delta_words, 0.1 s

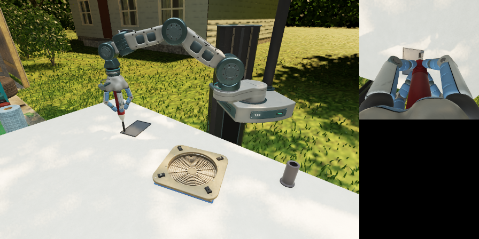R -288 378 847, 3 100 0, -47 1 88, 27, tips 0 -21 156, 24 0 156, 0 25 156, -23 0 157. Base. Camera 523, 0 47 88, 100 0 0

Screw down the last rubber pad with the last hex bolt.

R right 1 up 1 away 1 ccw 24 close 15t501522487i463498475m503464476r540498471 B500500500
